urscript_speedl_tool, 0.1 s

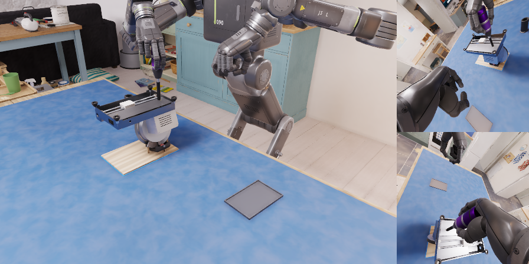R -128 307 998, 5 100 1, 30 -1 -95, 27, tips 13 28 124, 25 70 125, 5 71 125, -10 43 56, -22 42 51. L 89 300 844, 0 100 0, 99 0 17, 3, tips 18 -33 106, 18 -60 108, 7 -43 74, -10 -40 66, -22 -39 59. Base. Camera 621, 0 49 87, 100 0 0

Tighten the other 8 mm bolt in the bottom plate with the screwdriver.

speedl(in_tool([-0.009, 0.000, -0.001, 0.03, 0.00, -0.67]), a=5) # right
rq_move(222) # right
set_thumb([0.000, 0.000, 0.000]) # right
set_index([0.000, 0.000, 0.000]) # right
set_middle([0.000, 0.000, 0.000]) # right
set_ring([0.000, 0.000, 0.000]) # right
set_little([0.000, 0.000, 0.000]) # right
speedl(in_tool([0.000, 0.000, 0.000, 0.00, 0.00, 0.00]), a=5) # left
rq_move(246) # left
set_thumb([0.000, 0.000, 0.000]) # left
set_index([0.000, 0.000, 0.000]) # left
set_middle([0.000, 0.000, 0.000]) # left
set_ring([0.000, 0.000, 0.000]) # left
set_little([0.000, 0.000, 0.000]) # left
set_base([0.000, 0.000, 0.00])
